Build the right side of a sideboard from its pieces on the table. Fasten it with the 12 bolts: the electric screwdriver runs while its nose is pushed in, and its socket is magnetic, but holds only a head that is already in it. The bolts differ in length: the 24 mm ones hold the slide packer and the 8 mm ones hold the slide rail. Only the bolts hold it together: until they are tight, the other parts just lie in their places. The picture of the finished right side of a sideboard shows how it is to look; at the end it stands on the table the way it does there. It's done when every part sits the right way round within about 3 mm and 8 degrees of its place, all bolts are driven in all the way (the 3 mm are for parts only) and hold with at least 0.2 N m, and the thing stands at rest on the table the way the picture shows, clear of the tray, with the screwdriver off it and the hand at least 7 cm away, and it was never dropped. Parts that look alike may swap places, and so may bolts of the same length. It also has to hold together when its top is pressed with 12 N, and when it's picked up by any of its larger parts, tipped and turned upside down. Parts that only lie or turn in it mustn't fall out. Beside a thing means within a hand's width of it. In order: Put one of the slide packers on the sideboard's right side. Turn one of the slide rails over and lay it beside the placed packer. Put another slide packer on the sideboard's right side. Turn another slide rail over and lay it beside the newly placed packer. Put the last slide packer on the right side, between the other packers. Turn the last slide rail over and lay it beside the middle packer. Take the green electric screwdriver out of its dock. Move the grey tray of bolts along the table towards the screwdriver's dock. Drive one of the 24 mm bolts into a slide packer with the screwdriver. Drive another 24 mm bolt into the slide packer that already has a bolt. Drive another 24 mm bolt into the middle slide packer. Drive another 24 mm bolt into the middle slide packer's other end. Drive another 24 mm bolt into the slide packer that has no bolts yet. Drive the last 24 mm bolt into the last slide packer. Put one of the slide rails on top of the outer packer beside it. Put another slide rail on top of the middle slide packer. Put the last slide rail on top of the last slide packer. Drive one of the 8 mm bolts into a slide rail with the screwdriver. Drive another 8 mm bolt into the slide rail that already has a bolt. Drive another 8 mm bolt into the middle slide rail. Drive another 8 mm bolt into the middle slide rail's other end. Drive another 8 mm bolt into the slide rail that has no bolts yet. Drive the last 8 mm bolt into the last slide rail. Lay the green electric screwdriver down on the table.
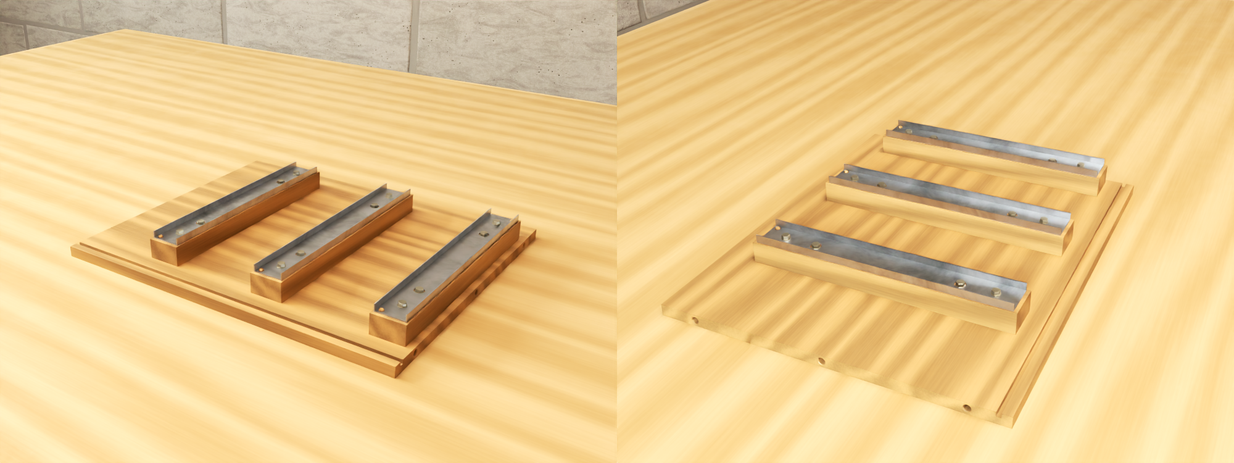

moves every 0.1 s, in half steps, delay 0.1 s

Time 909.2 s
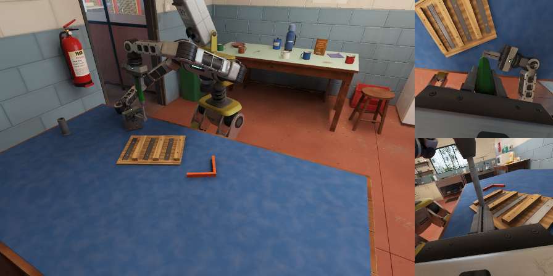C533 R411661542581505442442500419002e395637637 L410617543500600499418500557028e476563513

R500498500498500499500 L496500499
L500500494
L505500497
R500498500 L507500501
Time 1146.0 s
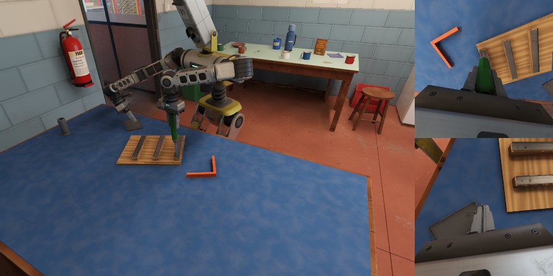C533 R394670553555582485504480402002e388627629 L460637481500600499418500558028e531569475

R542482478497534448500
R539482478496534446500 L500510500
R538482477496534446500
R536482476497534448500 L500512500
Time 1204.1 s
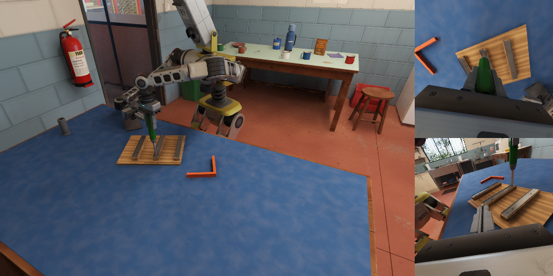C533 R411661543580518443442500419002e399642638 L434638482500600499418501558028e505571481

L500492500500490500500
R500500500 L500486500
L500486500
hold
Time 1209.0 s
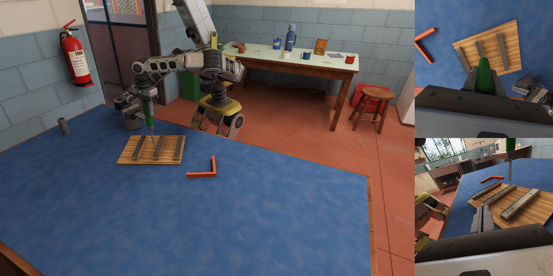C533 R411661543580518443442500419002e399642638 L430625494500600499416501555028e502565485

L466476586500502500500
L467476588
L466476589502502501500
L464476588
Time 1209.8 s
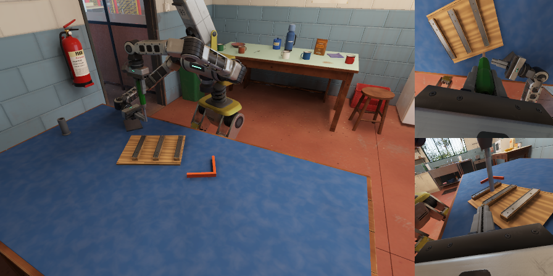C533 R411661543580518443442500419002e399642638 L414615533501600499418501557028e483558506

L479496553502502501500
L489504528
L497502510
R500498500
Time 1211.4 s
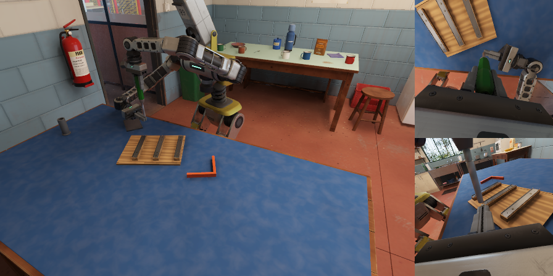C533 R411661543580518443442500419002e399642638 L410615543500600500418500558028e477559515

L500510500
L498506499
L497504497
L500502497
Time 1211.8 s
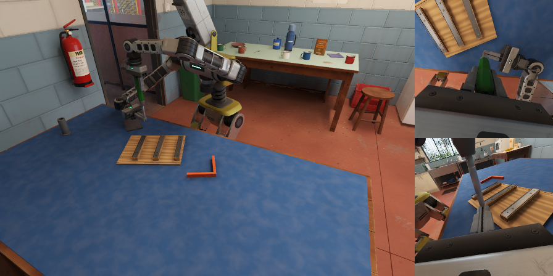C533 R411661543580519443442500419002e399642638 L410617543500600500418500558028e477560515

L504502501
L506502502497500500500
L500500506
L496502505
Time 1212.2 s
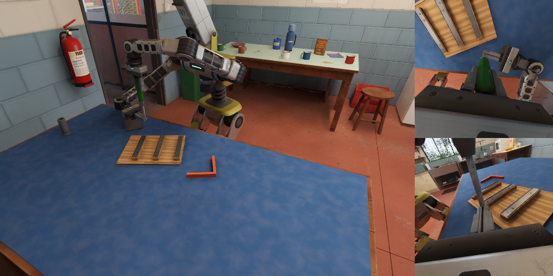C533 R411661543580519443442500419002e399642638 L411617543500600500418500558028e477560514

L496502499
L498502493
L505502494
L507502498
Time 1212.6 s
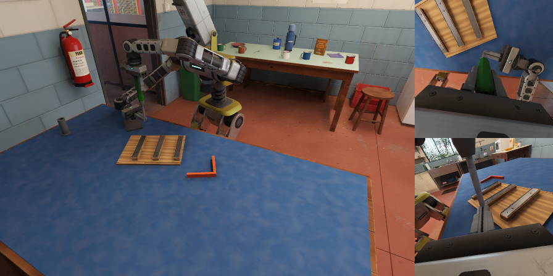C533 R411661543580519443442500419002e399642638 L410617543501600500418501558028e476560515

L503500505
L498502506498506499500
L497504503498522499500
L500504497501534498500
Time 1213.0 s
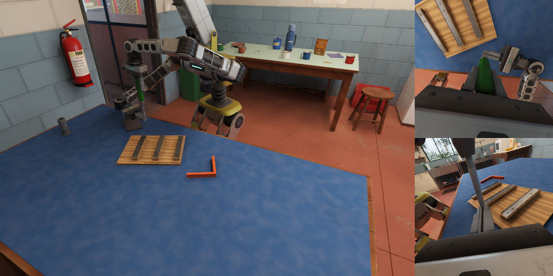C533 R411661543580519443442500419002e399642638 L410617543500600499419501559028e476560515

L501502496503538500500
L501502498500538500500
L502502501500538500500
L500502500500538500500
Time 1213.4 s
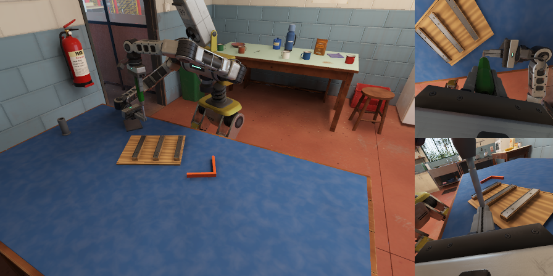C533 R411661542580519443442500419002e399642638 L410617543500600499438500578028e476562514

L500502500500538500500
L500500500500538500500
L500500500500538500500
L500500500500536500500
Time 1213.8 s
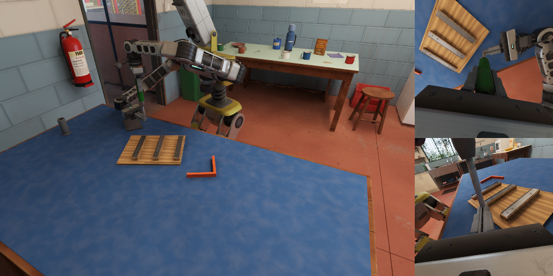C533 R411661543580519443442500419001e399642638 L410617543500600499463501593028e476563513

L500502500500536500500
L500502500500538500500e499502502
Re496496502 L500500500500538500500
L499500502500538500500
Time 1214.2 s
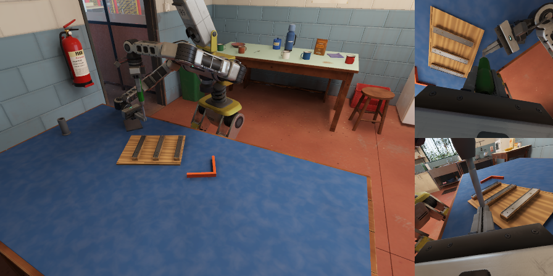C533 R411661543580519443442500419001e399642638 L410617543500600500491500600028e475564512

L499500502500536500500
L500500500500530500500
L502500501500516500500
hold
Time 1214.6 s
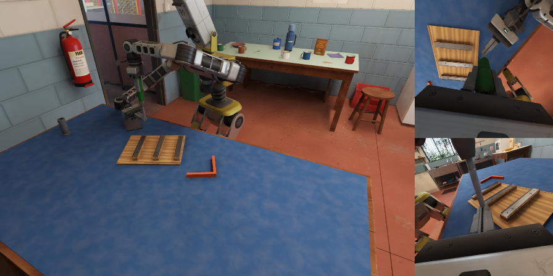C533 R411661543580519443442500419002e398641638 L410617543500600500518500598028e475565512

L500500500
L500500500500500500500
hold
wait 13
R500500500500500500514
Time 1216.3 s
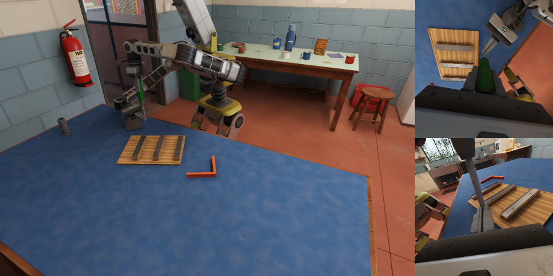C533 R411661543580519443442500419002e398641638 L410617543500600499519500598028e475565512

R500500500500500500510
hold
hold
R494500508
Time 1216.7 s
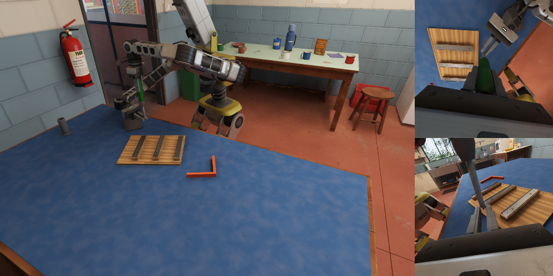C533 R411661543580519443442500419012e398641638 L410617543500600499520500598028e475565512

R481496516
R464492527506502508500
R450488537517506520500
R444486544527510531500 L501504490
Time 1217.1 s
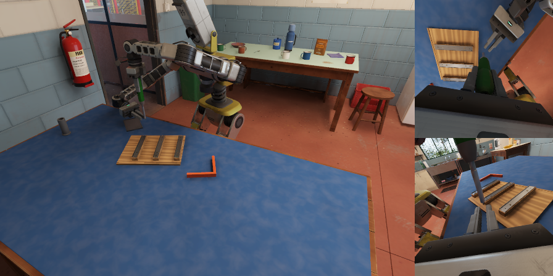C533 R405660547578524443441500419012e397639640 L410617543500600500520500598028e475565512

R443486549533512539500 L501514472
R443488549536514541500 L500530448
R441488547537514542500 L497542426
R448488542531512537500 L497542426
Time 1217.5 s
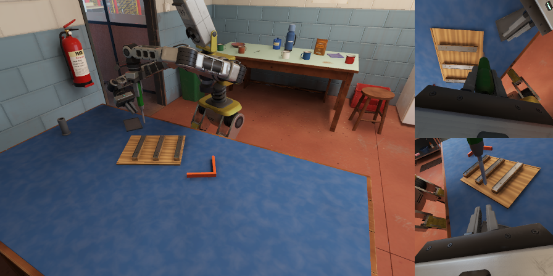C533 R392657557561559446433502426012e393625650 L410622535500600500520500598028e476567508

R461490533524508528500 L499534439
R477494520514504517500 L500520463
R491498508 L500506484
hold
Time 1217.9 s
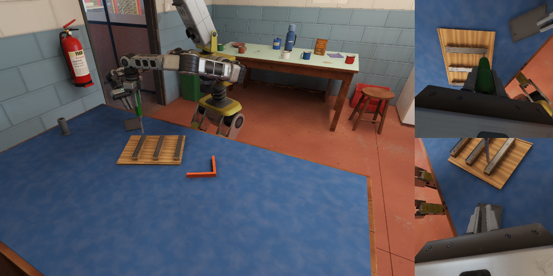C533 R385655563545576454429500430012e391617654 L410629523500600500520500598028e478572502

hold
hold
hold
hold
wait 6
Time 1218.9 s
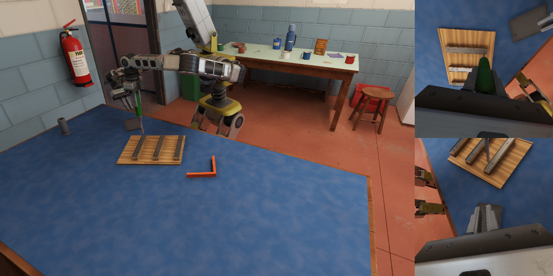C533 R385655563546576454429500430012e391617654 L410629524500600500520500598028e478572502

hold
hold
hold
hold
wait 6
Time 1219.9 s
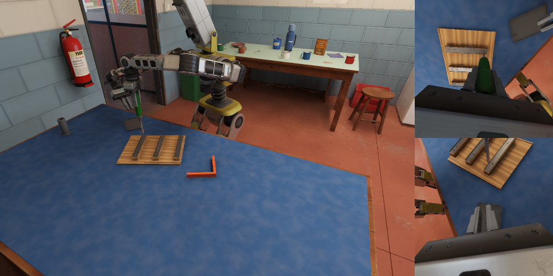C533 R385655563546576454429500430012e391617654 L410629524500600500520500598028e478572502

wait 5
L499504502
L499514502
L499518502
L500518500
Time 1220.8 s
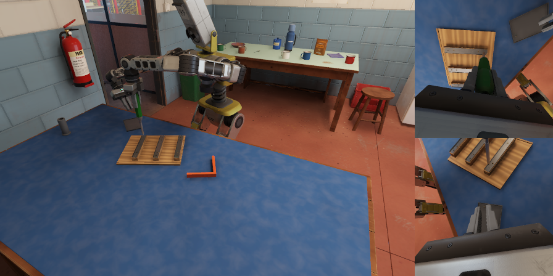C533 R385655563546576454429500430012e391617654 L410631524500600500520500598028e478573502

L501514498
L501510498
L500506500
hold
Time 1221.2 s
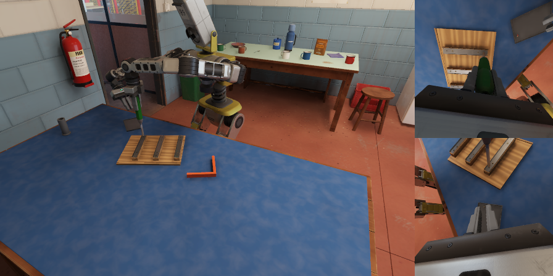C533 R385655563546576454429500430012e391617654 L410634524500600500520500598028e478574501

L502500501
L504500501
L500500503
L495498503
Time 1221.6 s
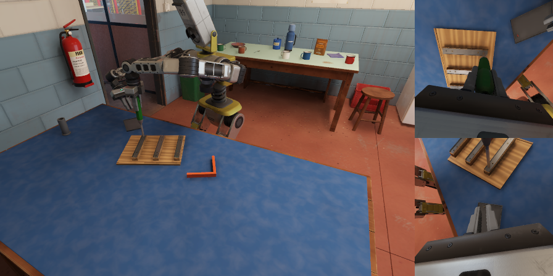C533 R385655563546576454429500430012e391617654 L410635524500600499520501598028e478575501

L496498499
L501498493
L504498495
L505498504
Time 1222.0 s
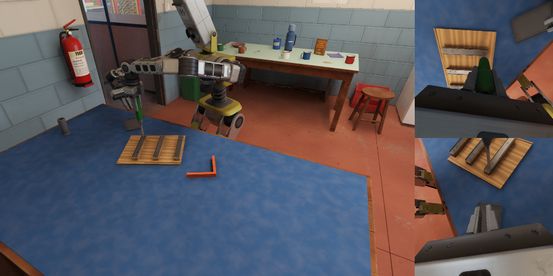C533 R385655563546576454429500430012e391617654 L410635523500600500520500598028e478575501

L500498506
L495498503
L496498499
L501500496
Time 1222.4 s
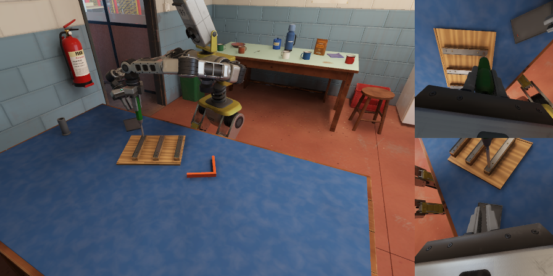C533 R385655563546576454429500430012e391617654 L409635524501600499520501598028e477575502

L504500495
L503502500
L500504503
hold
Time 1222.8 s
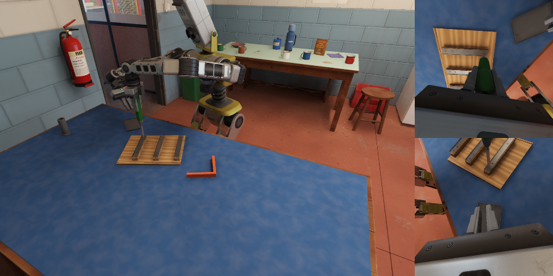C533 R385655563546576454429500430012e391617654 L410636524500600500519500598028e478575501

L500502500
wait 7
L500506500
L500510500
L500512500
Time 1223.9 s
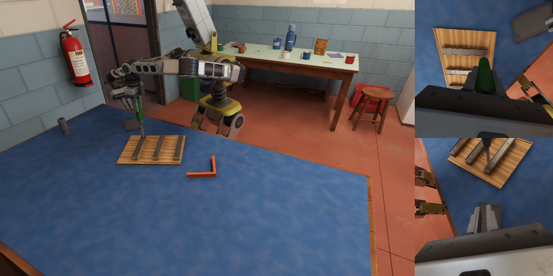C533 R385655563545576454429500430012e391617654 L410636524500600500519500598028e478575501

L500512500
L500512500
L500512500
L500512500
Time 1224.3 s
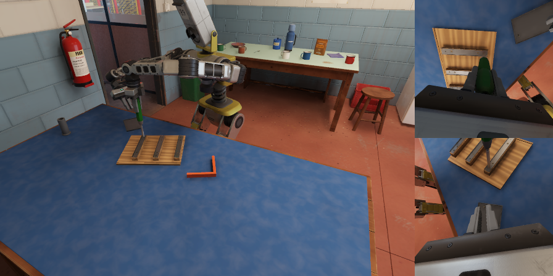C533 R385655563545576454429500430012e391617654 L410637524500600500519500598028e478576501

hold
hold
hold
hold
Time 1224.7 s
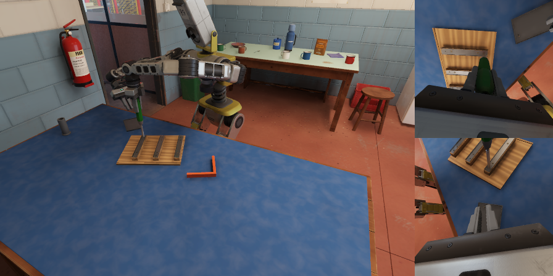C533 R385655563545576454429500430012e391617654 L410637524500600499519500598028e478576501

hold
L500512500
hold
hold
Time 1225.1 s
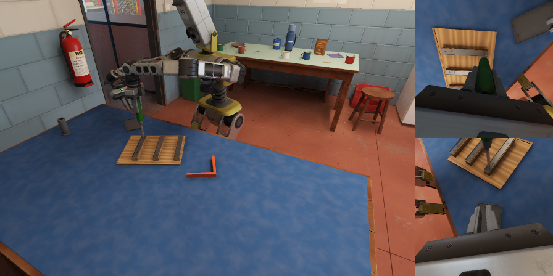C533 R385655563545576454429500430012e391618654 L410637524500600499519501598028e478576501

hold
hold
hold
L500512500
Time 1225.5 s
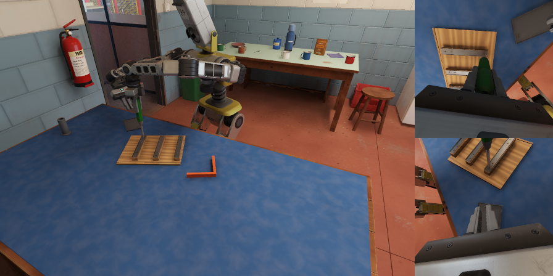C533 R385655563545576454429500430012e391617654 L410637524500600499519501598028e478576501

hold
hold
hold
hold
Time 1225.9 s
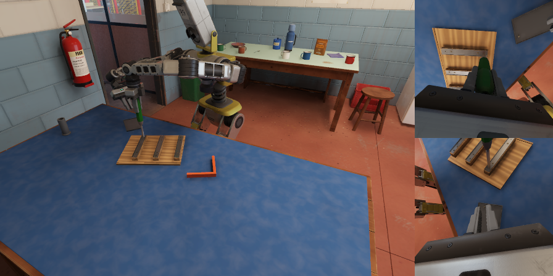C533 R385655563545576454429500430012e391617654 L410637524500600499519501598028e478576501

hold
hold
L500512500
hold
